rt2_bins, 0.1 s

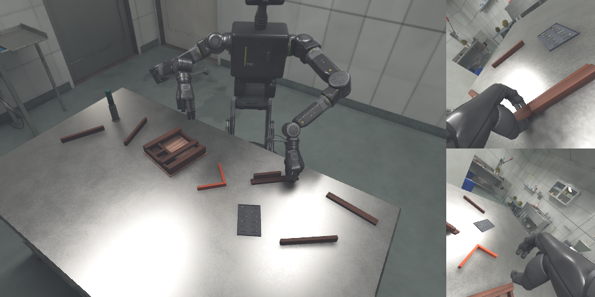R 491 -298 273, 31 7 -95, 93 20 32, 32, tips 15 23 124, 24 70 125, 6 70 125, -10 40 66, -22 39 59. L 590 154 16, 0 0 -100, -98 -21 0, 22, tips 15 -30 124, 24 -66 125, 7 -67 125, -10 -40 60, -21 -40 54. Base. Camera 1542 -96 1059, -73 -4 -68, -6 100 1

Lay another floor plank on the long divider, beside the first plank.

0 128 128 128 128 128 128 160 129 126 128 128 130 128 128 130 128 128 128 128 128 128 128 128 128 128 128 128 128 237 128 128 128 128 128 128 128 128 128 128 128 128 128 128 128 128 128 128
